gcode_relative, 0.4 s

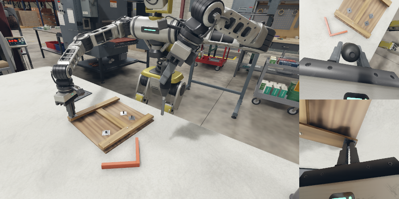R 555 -131 47, 1 -1 -100, 90 43 0, 7. L 440 297 305, 11 -41 -90, -97 -25 0, 36. Base. Camera 857 522 481, -73 -49 -48, -58 82 4

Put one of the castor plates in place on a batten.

T1 G91 G1 X-1.1 Y-1.6 Z-0.9 A0.0 B0.0 C0.0 S0.0
T2 G91 G1 X0.0 Y0.0 Z0.0 A0.0 B0.0 C0.0 S25.8
